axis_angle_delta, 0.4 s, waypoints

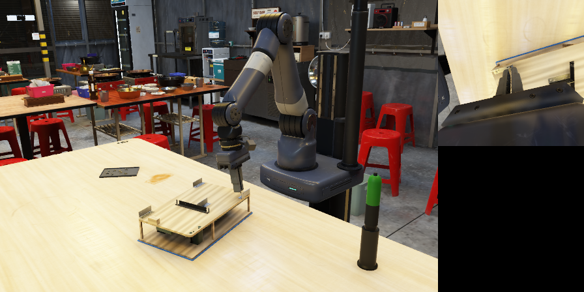R 444 105 861, -5 15 -99, 96 30 0, 6. Base. Camera 1184 949 1332, -60 -75 -29, -78 63 -3

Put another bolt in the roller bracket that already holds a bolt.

position: 0.0 0.0 -1.0; gripper: 0.0
base: 0.0 0.0 0.0
